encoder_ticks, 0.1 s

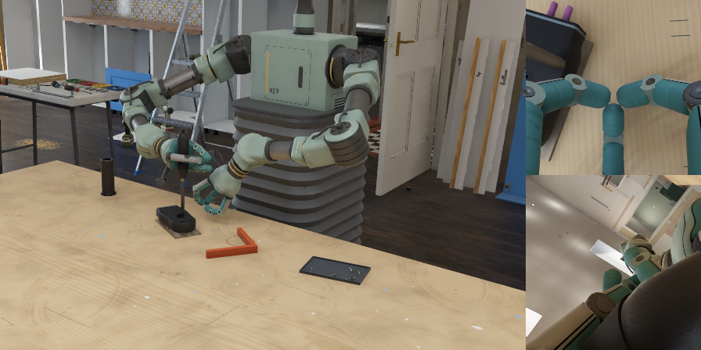R joints 52 48 -80 107 -16 26 -29, 453 -17 188, 16 99 -4, -99 16 -2, 24, tips 0 25 137, 13 13 155, -15 8 155. L joints 68 27 -102 116 -145 49 -68, 395 -60 42, 14 -62 -77, -93 -35 12, 8, tips 0 12 132, 10 -6 132, -11 -6 133. Torso joints 356. Base. Camera 1760 1157 689, -77 -57 -29, -60 80 3
2645,2597,1135,3269,1862,2341,1715,24,0,25,137,13,13,155,-15,8,155,2825,2360,883,3370,394,2602,1272,8,0,12,132,10,-6,132,-11,-6,133,356,0,0,2048

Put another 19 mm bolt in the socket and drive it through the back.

2562,2592,1216,3237,1877,2426,1633,30,1,35,128,15,9,155,-16,6,155,2826,2359,882,3369,396,2602,1272,8,0,12,132,10,-6,132,-11,-6,133,356,0,0,2048
